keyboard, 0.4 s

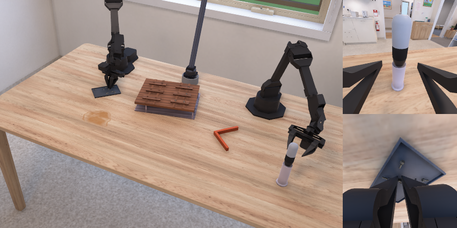R -307 1066 1701, -19 92 -34, 86 -1 -51, 6. L 545 943 1066, -63 29 -72, -75 0 66, 62. Camera 1085, 2 59 81, 100 -4 0

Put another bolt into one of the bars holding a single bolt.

R> d13 r25 s18 k1 e5 l5 x6
